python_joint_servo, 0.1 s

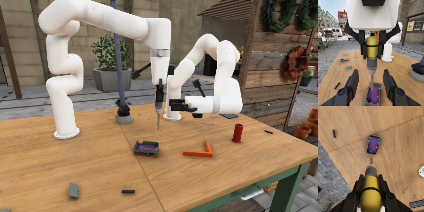R joints 35 10 14 96 -3 74 159, 418 60 285, 1 0 -100, -94 34 -1, 31. L joints -60 39 62 123 51 81 -133, 445 123 241, -34 -94 0, -94 34 -1, 54. Camera 1054 -230 480, -86 39 -33, 41 91 3
right.servo_j([0.605, 0.173, 0.249, 1.672, -0.052, 1.295, 2.778])
right.gripper.move(0.031)
left.servo_j([-1.049, 0.675, 1.087, 2.146, 0.884, 1.408, -2.321])
left.gripper.move(0.054)

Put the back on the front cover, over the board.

right.servo_j([0.605, 0.173, 0.249, 1.670, -0.052, 1.297, 2.777])
right.gripper.move(0.000)
left.servo_j([-1.035, 0.661, 1.103, 2.181, 0.912, 1.371, -2.329])
left.gripper.move(0.049)
